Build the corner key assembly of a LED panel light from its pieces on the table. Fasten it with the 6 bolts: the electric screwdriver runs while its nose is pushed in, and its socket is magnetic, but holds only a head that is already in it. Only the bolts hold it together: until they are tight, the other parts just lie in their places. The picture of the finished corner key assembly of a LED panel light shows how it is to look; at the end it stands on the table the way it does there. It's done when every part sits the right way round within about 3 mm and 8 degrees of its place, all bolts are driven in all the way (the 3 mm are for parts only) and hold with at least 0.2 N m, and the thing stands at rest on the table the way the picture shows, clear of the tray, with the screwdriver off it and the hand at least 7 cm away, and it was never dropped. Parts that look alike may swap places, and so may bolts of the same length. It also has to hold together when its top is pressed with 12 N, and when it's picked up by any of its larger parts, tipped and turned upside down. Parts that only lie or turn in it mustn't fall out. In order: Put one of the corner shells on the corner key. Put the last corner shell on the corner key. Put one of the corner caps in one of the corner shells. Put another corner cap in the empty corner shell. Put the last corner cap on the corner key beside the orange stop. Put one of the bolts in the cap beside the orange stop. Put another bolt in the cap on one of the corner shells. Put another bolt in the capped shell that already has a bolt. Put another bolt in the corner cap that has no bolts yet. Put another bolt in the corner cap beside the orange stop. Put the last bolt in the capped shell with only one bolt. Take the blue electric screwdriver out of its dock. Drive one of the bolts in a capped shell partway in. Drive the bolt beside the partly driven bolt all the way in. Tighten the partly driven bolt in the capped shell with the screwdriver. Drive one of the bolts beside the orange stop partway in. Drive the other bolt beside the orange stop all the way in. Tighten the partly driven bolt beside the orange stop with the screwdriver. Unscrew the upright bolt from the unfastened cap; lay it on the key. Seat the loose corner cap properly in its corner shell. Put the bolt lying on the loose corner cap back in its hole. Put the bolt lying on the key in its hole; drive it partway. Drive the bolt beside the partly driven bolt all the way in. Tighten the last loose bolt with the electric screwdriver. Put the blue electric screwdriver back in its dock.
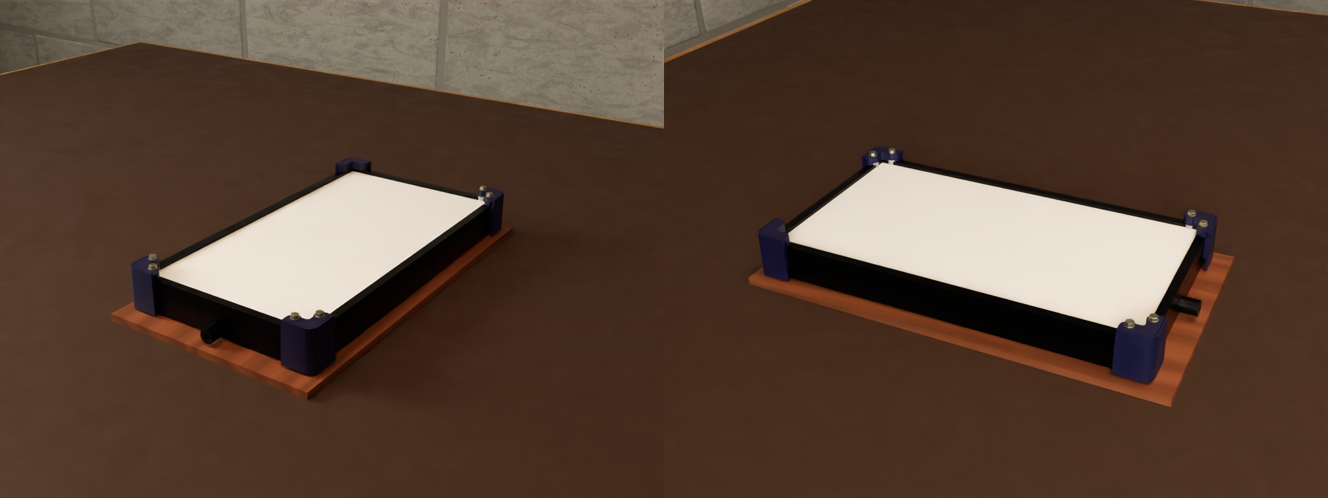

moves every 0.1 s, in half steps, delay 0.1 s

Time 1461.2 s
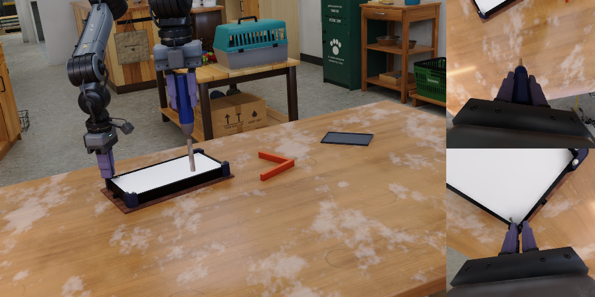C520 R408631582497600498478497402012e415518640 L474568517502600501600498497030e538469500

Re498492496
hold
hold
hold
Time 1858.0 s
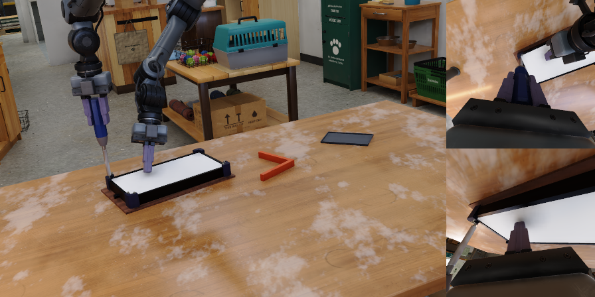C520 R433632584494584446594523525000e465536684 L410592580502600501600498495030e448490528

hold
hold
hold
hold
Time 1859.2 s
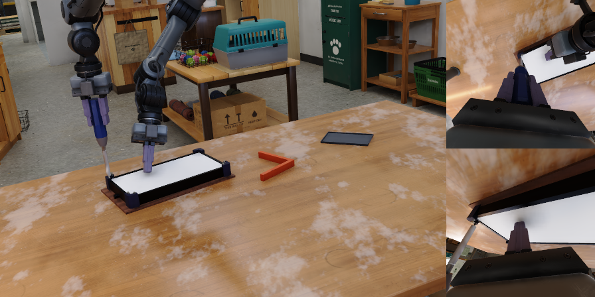C520 R433632584494584446594523525000e465536684 L410592580502600501600498495030e448490528

hold
hold
hold
hold
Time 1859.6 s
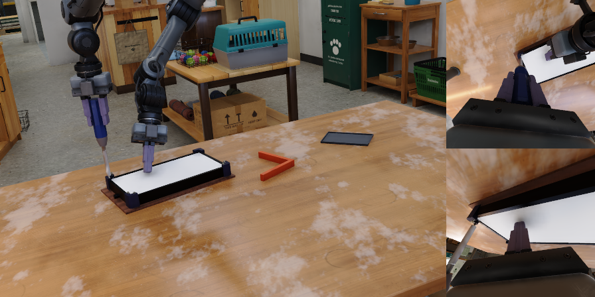C520 R433632584494584446594523525000e465536684 L410592580502600501600498495030e448490528

hold
hold
hold
hold
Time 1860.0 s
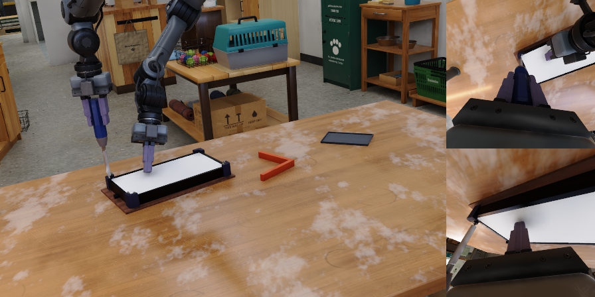C520 R433632584494584446594523525000e465536684 L410592580502600501600498495030e448490528

hold
hold
hold
hold
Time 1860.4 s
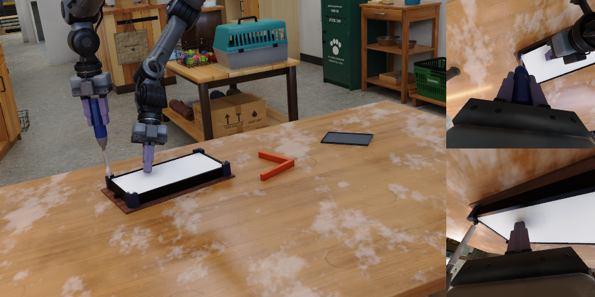C520 R433632584494584446594523525000e465536684 L410592580502600501600498495030e448490528

hold
hold
hold
hold
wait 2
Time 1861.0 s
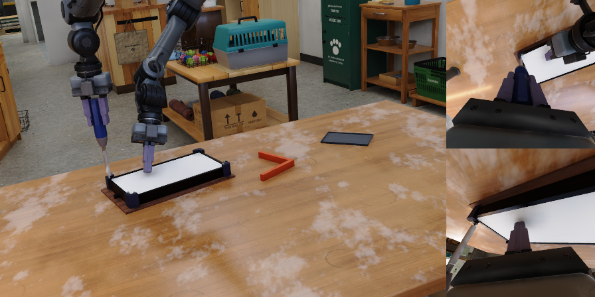C520 R433632584494584446594523525000e465536684 L410592580502600501600498495030e448490528

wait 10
L499500501
hold
L501500501
hold
L500502500
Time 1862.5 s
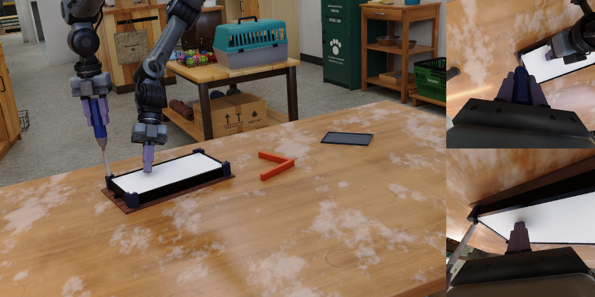C520 R433632584494584446594523525000e465536684 L410592580501600501600499495030e448490528

hold
hold
hold
hold
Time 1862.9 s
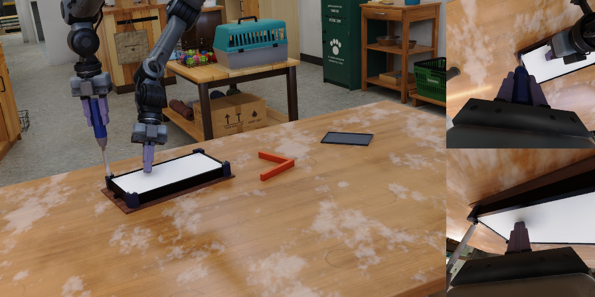C520 R433632584494584446594523525000e465536684 L410592580502600501600498495030e448490529

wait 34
L500498500
L500496500
L500498500
L501500499
hold
L500500500
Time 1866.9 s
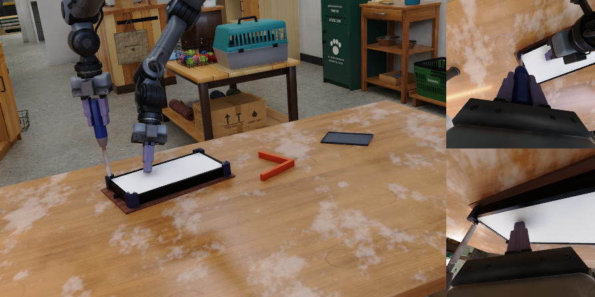C520 R433632584494584446594523525000e465536684 L410592580501600502600499496030e448490528

L500504500
hold
hold
hold
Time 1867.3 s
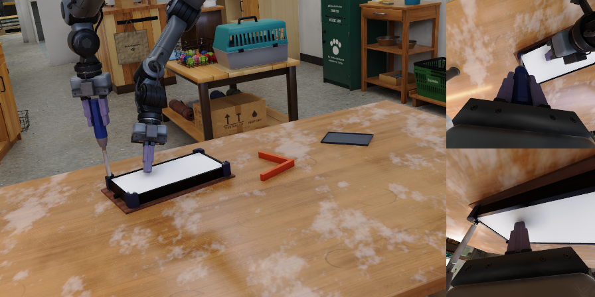C520 R433632584494584446594523525000e465536684 L410592580502600501600498495030e448490528

hold
hold
hold
hold
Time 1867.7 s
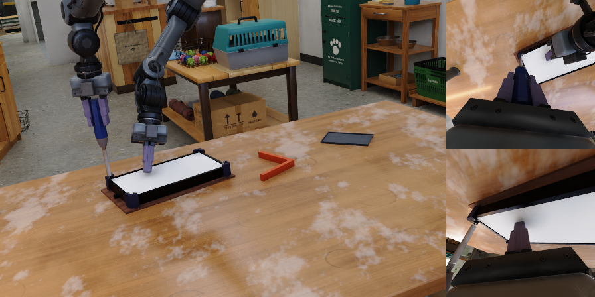C520 R433632584494584446594523525000e465536684 L410592580502600501600498495030e448490528

hold
hold
hold
hold
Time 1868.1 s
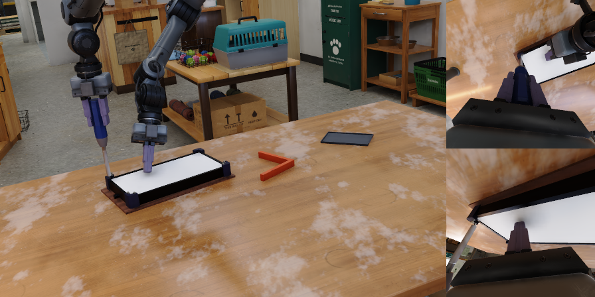C520 R433632584494584446594523525000e465536684 L410592580502600501600498495030e448490528

hold
hold
hold
hold
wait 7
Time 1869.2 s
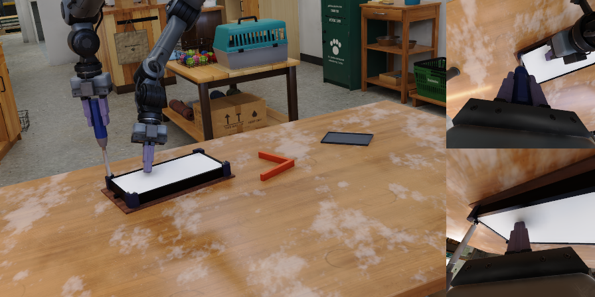C520 R433632584494584446594523525000e465536684 L410592580502600501600498495030e448490528

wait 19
L503506500
hold
L501506499
L500506500
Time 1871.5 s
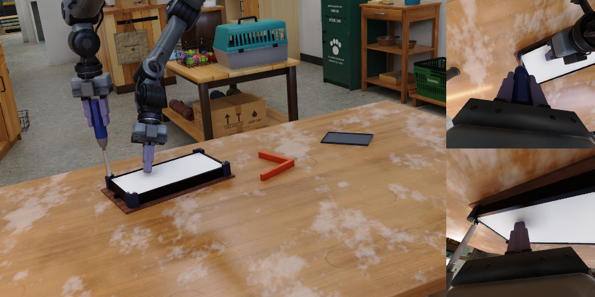C520 R433632584494584446594523525000e465536684 L410592580501600501600499496030e448490528

L500508500
hold
hold
L503506500
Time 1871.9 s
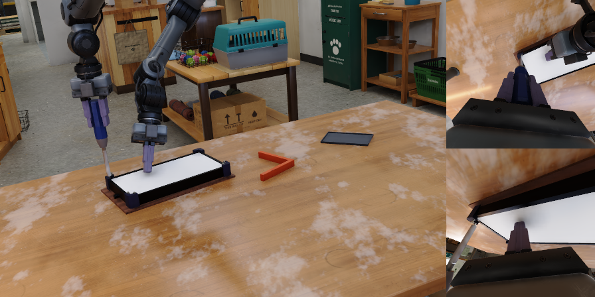C520 R433632584494584446594523525000e465536684 L410593580502600501600498496030e448491529

hold
hold
L501508499
hold
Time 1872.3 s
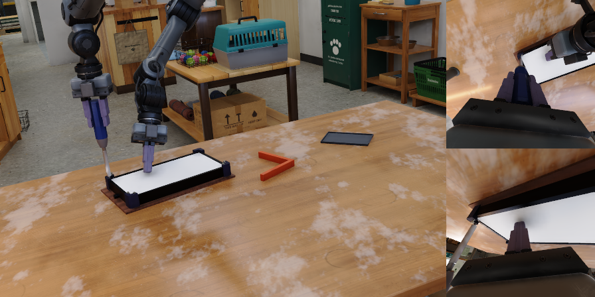C520 R433632584494584446594523525000e465536684 L410593580502600501600498496030e448491528

hold
hold
hold
Le500496503
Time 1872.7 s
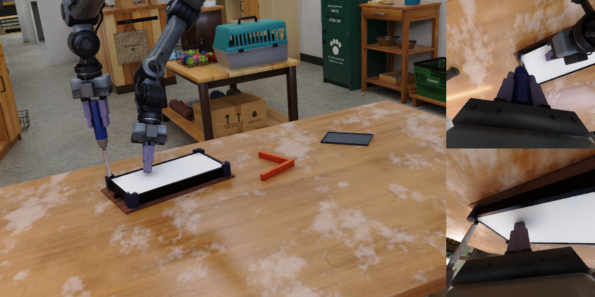C520 R433632584494584446594523525000e465536684 L410593580502600501600498496030e448491528

hold
hold
hold
hold
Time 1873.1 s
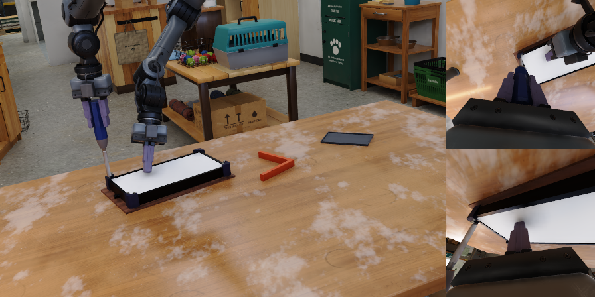C520 R433632584494584446594523525000e465536683 L410593580502600502600498496030e448490529

hold
hold
hold
hold
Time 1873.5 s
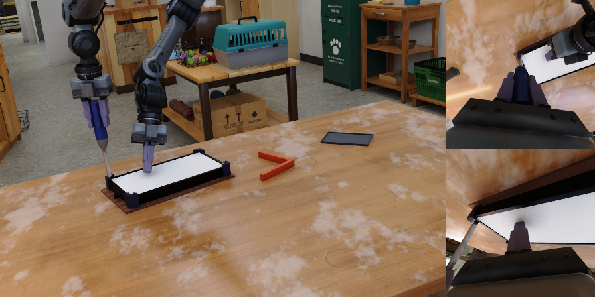C520 R433632584494584446594523525000e465536683 L410593580502600502600498496030e448490529

hold
hold
hold
hold
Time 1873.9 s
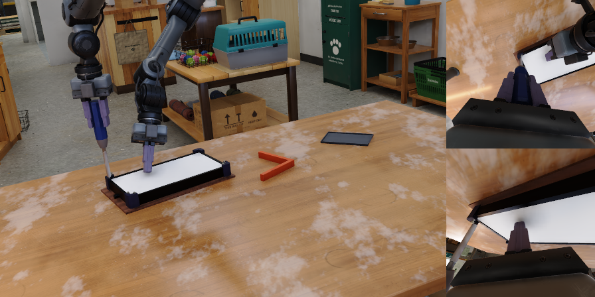C520 R433632584494584446594523525000e465536683 L410593580502600502600498496030e448490529

hold
hold
hold
hold
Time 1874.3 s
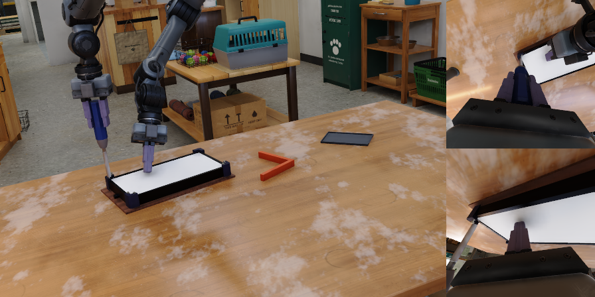C520 R433632584494584446594523525000e465536683 L410593580502600502600498496030e448490529

hold
hold
hold
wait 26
L500498500
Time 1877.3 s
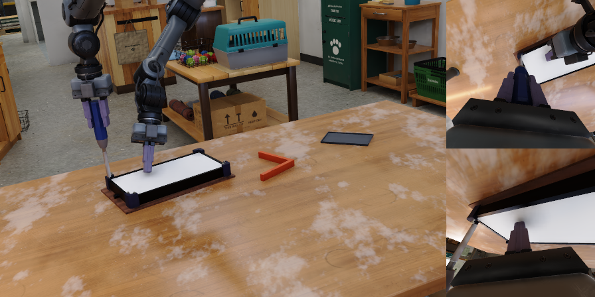C520 R433632584494584446594523525000e465536683 L410593580502600502600498496030e448490529

L500490500
L501488501
L500482503
L502486510
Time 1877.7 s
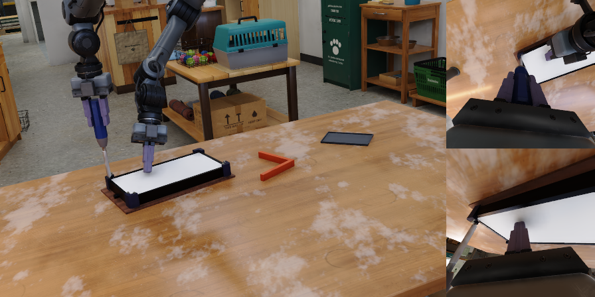C520 R433632584494584446594523525000e465536684 L410591580502600501600499496030e448488528

L505494515
L506498517
L506500517
L503500511
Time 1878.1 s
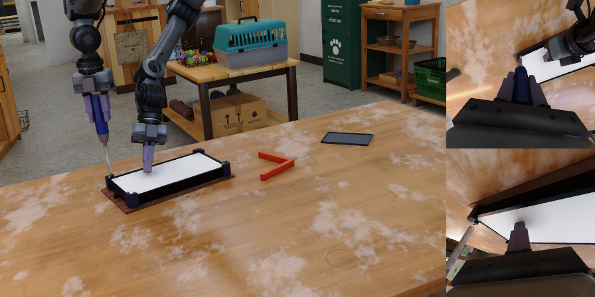C520 R433632584494584446594523525000e465536684 L411590583502600501600498496030e448488531

L502500504
L500500500
hold
hold
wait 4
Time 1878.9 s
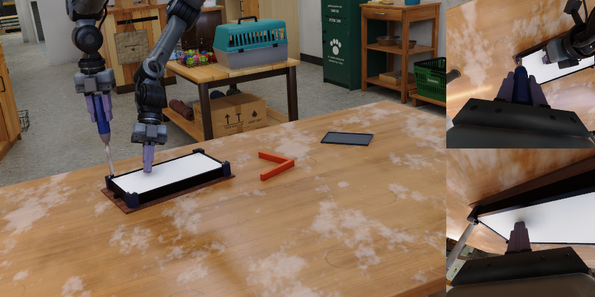C520 R433632584494584446594523525000e465536684 L411591584502600501600498495030e448489531

hold
hold
hold
hold
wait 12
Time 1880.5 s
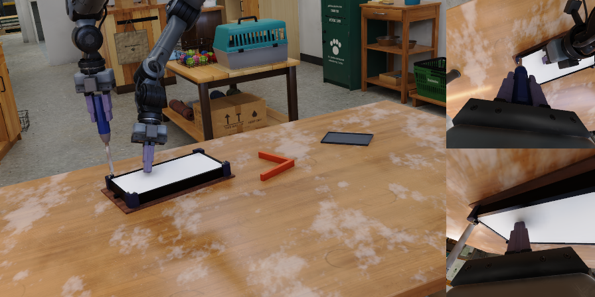C520 R433632584494584446594523525000e465536684 L411591584502600501600498496030e448489531

hold
hold
hold
hold
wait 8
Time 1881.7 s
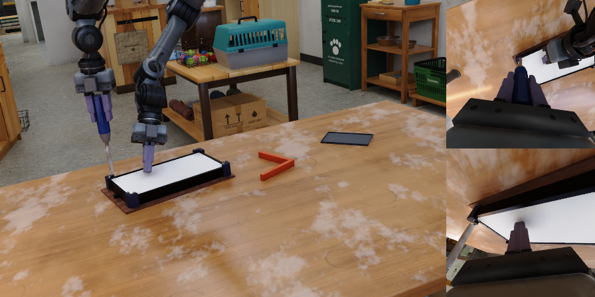C520 R433632584494584446594523525000e465536684 L411591584502600501600498496030e448489531

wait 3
L499498501500492500500
L497498500500480500500
L497498500500476500500
L497498500500480500500
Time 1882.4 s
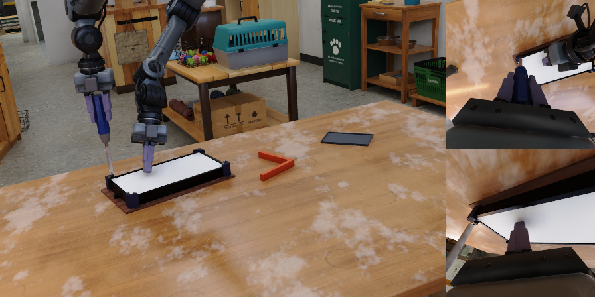C520 R433632584494584446594523525000e465536684 L411591584501600501600498507030e448490531

L497498500500486500500
L499498499500490500500
L500498500500494500500
L500498500
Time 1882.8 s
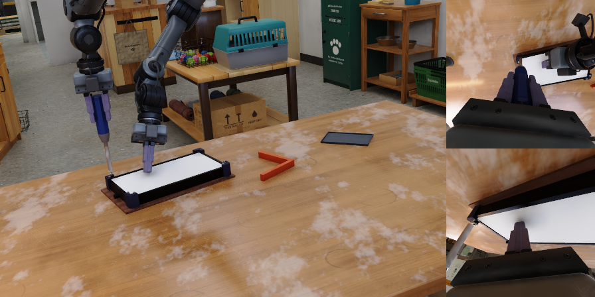C520 R433632584494584446594523525000e465536684 L410591584501600502599498516030e448490531

L500498500500498500500
hold
hold
hold
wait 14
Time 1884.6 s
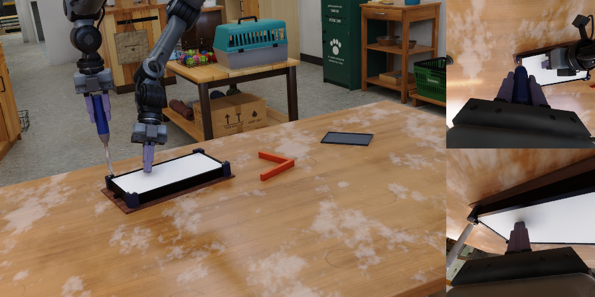C520 R433632584494584446594523525000e465536684 L410591584501600502599498516030e448490531

hold
hold
hold
hold
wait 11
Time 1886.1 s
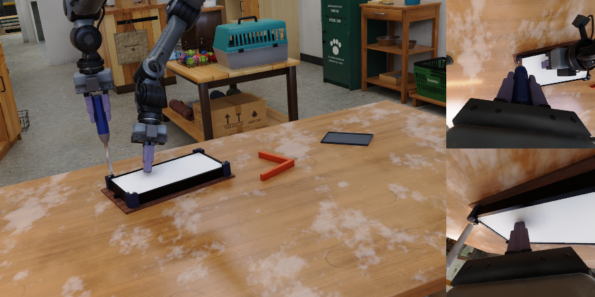C520 R433632584494584446594523525000e465536684 L410591584501600502599498516030e448490531

hold
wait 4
L500500500
L500502500
L500502500
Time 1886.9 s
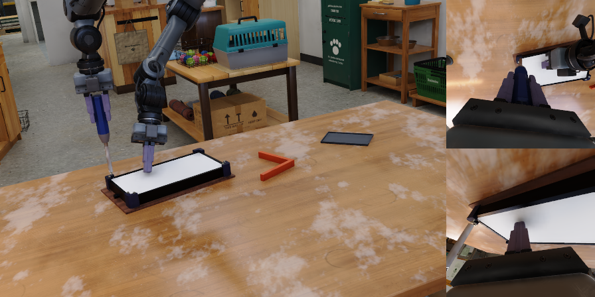C520 R433632584494584446594523525000e465536684 L411591584501600502599498516030e448491531

hold
L500500500
L500502500
hold
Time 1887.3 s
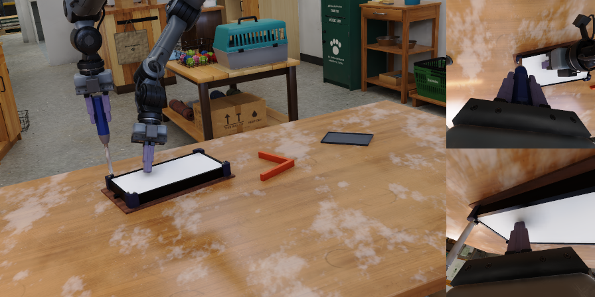C520 R433632584494584446594523525000e465536684 L411591584501600502599498516030e448491531

hold
hold
L499500501
L500500503
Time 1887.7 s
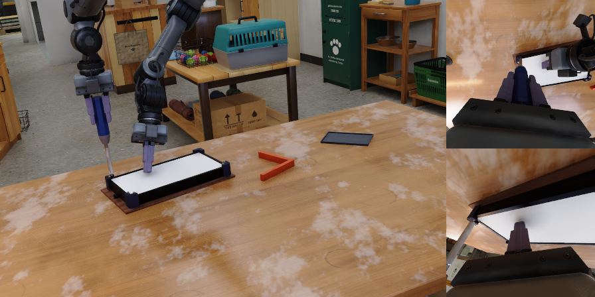C520 R433632584494584446594523525000e465536684 L410592584501600502599498516030e448491531

L501500501
L500500500
L500500500
hold
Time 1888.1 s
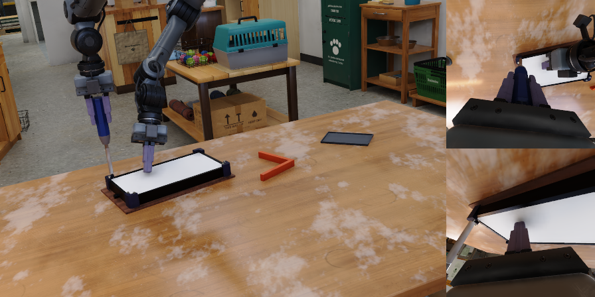C520 R433632584494584446594523525000e465536684 L411592584502600502599498516030e449491531

hold
hold
hold
hold
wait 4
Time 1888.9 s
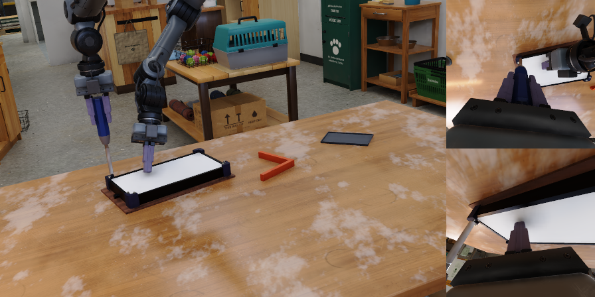C520 R433632584494584446594523525000e465536684 L411592584501600502599498516030e449491531

hold
hold
hold
hold
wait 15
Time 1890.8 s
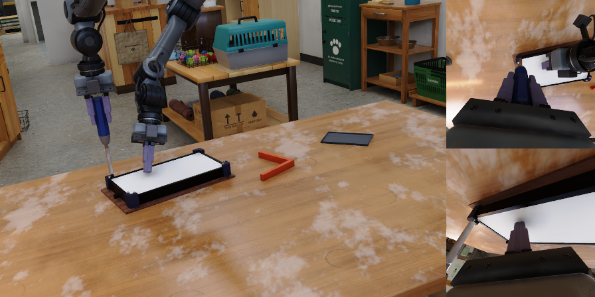C520 R433632584494584446594523525000e465536684 L411592584501600502599498516030e449491531

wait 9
L500502500
L500506500
hold
L500506500
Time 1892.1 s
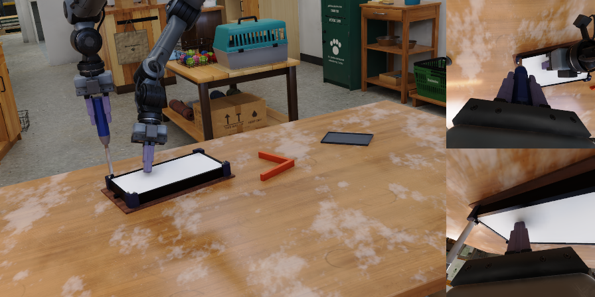C520 R433632584494584446594523525000e465536683 L410592584502600502599498517030e449492532

L500506500
hold
L503506500
L503508500
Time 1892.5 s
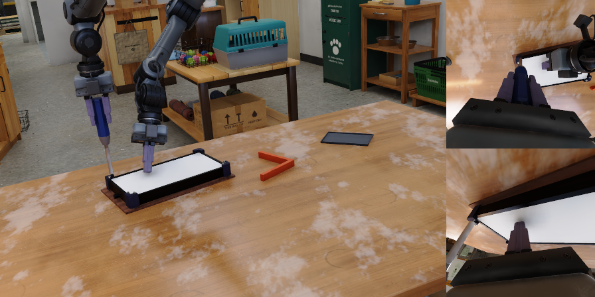C520 R433632584494584446594523525000e465536683 L410593584502600502599498516030e449492532

hold
L500506500
hold
hold
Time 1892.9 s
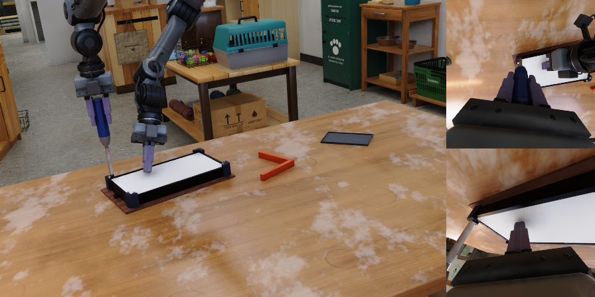C520 R433632584494584446594523525000e465536683 L410593584502600502599498517030e449492532

L503508500
hold
hold
L500506500
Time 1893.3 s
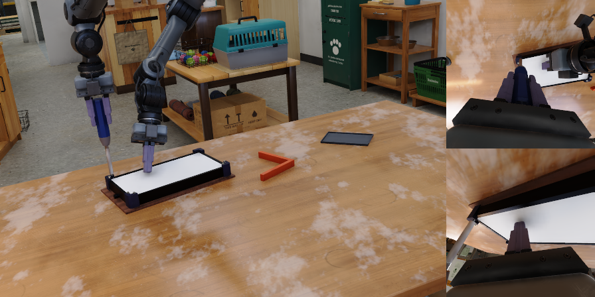C520 R433632584494584446594523525000e465536684 L411593584502600502599498517030e449492532

L500508500
hold
hold
hold
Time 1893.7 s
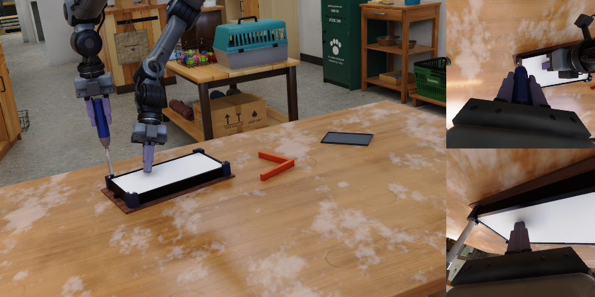C520 R433632584494584446594523525000e465536684 L410593584502600502599498517030e449492532

hold
hold
L500508500
hold
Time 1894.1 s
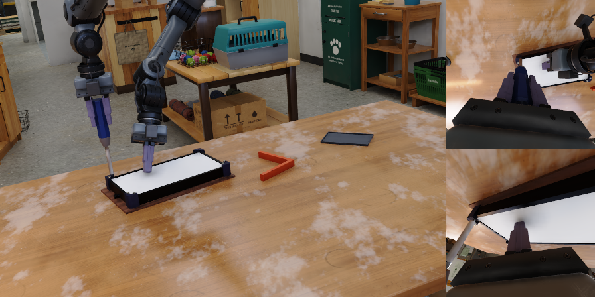C520 R433632584494584446594523525000e465536684 L410593584502600502599498517030e449492532

hold
L503508500
hold
hold
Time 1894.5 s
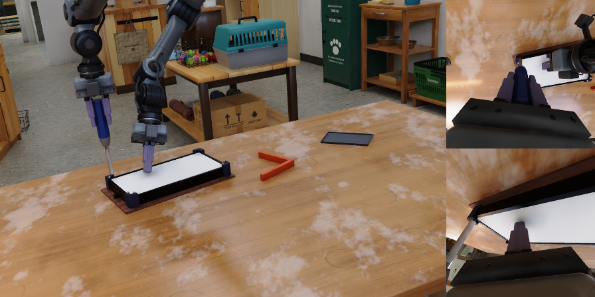C520 R433632584494584446594523525000e465536684 L411594584502600501599498516030e449492532

hold
hold
L500508500
hold
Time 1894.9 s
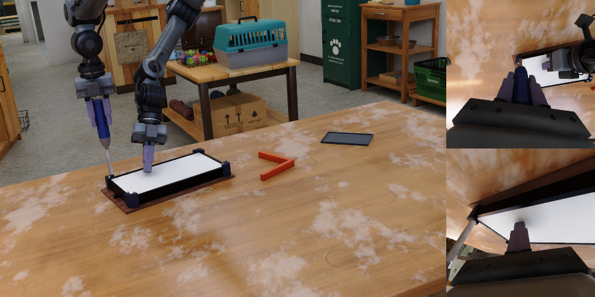C520 R433632584494584446594523525000e465536684 L410594584502600502599498517030e449492532

hold
hold
hold
L503508500
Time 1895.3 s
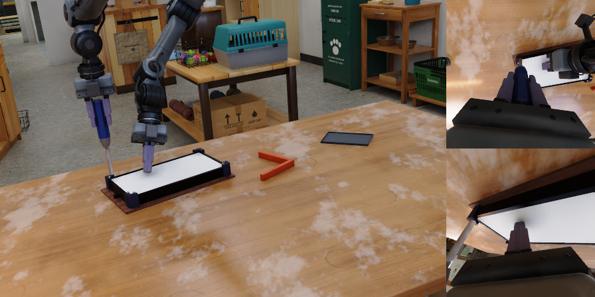C520 R433632584494584446594523525000e465536684 L410594584502600502599498516030e449492532

hold
L500508500
L500508500
hold
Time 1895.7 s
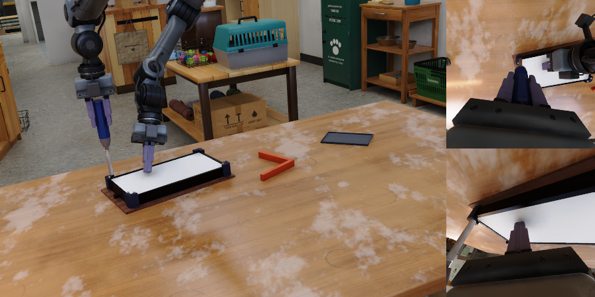C520 R433632584494584446594523525000e465536684 L410594584502600502599498516030e449493532

hold
hold
hold
hold
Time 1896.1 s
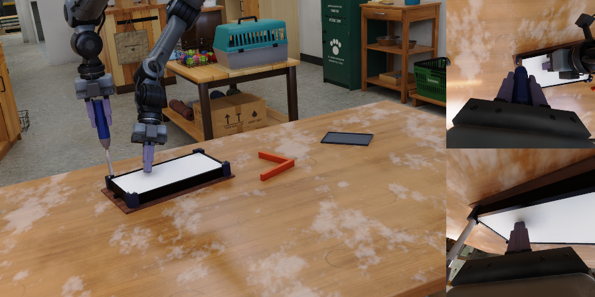C520 R433632584494584446594523525000e465536684 L410594584502600502599498516030e449493532

hold
L500508500
hold
hold
